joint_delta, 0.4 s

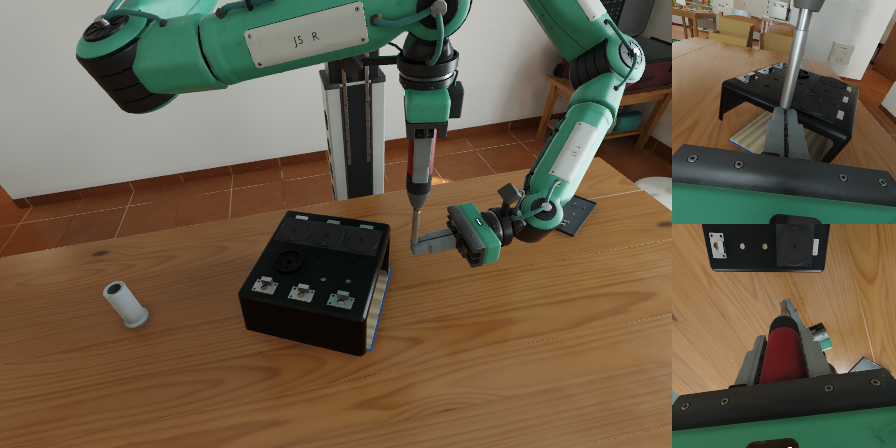R joints 73 22 -77 102 76 -99 2, 541 -26 324, 0 1 -100, -96 26 0, 36. L joints 40 31 -76 78 -24 43 -115, 540 -16 154, 0 -100 -9, -100 0 0, 2. Torso joints 785. Camera 963 -194 624, -74 7 -67, 16 98 -8

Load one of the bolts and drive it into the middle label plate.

R496499497497495503499464 L499500502500502502499499
